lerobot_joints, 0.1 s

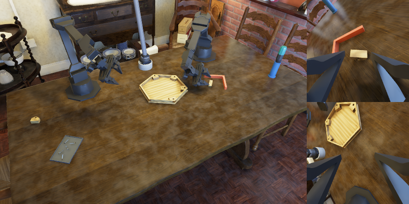R joints 12 -18 120 33 74 -42, 308 -308 954, -2 53 -84, 70 -59 -39, 66. L joints 52 36 85 -41 93 -84, 404 241 811, 25 75 -61, 62 -61 -50, 51. Camera 1238 -594 1619, -66 35 -66, 47 88 0
{"right_j1.pos": 11.9, "right_j2.pos": -17.8, "right_j3.pos": 120.4, "right_j4.pos": 33.2, "right_j5.pos": 74.2, "right_j6.pos": -41.5, "right_grip.pos": 100, "left_j1.pos": 52.5, "left_j2.pos": 36.4, "left_j3.pos": 85.3, "left_j4.pos": -40.9, "left_j5.pos": 93.2, "left_j6.pos": -83.8, "left_grip.pos": 78}

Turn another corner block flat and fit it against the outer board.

{"right_j1.pos": 11.9, "right_j2.pos": -17.8, "right_j3.pos": 120.4, "right_j4.pos": 33.2, "right_j5.pos": 74.2, "right_j6.pos": -41.5, "right_grip.pos": 100, "left_j1.pos": 52.5, "left_j2.pos": 36.4, "left_j3.pos": 86.0, "left_j4.pos": -41.1, "left_j5.pos": 92.5, "left_j6.pos": -83.5, "left_grip.pos": 77}
